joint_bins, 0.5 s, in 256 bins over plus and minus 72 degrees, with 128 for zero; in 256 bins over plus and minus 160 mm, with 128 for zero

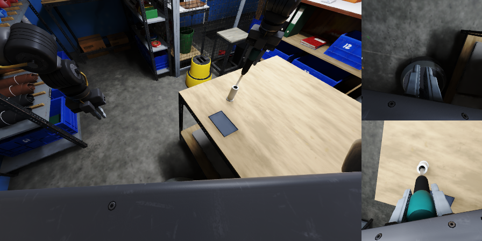R joints 124 29 -126 75 -76 27 -12, 629 -345 274, 12 -2 -99, -59 -81 -5, 36. L joints 116 48 -118 123 -74 10 4, 441 331 152, -1 0 -100, 38 -93 -1, 9. Torso joints 661. Base. Camera 120 -4 583, 54 -3 -84, -5 -100 0

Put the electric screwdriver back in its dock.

114 120 122 107 130 137 117 2 128 128 128 128 128 128 128 22 128 128 128 128
